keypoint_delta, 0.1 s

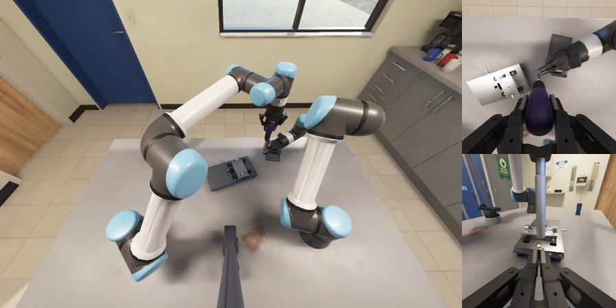R 218 756 587, -85 14 -50, -51 1 86, 3. L 199 545 580, 0 100 1, 100 0 3, 34. Camera 1616, 0 80 60, 100 0 0

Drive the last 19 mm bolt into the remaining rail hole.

R500495502497500504501500496 L499500500492500505512500494
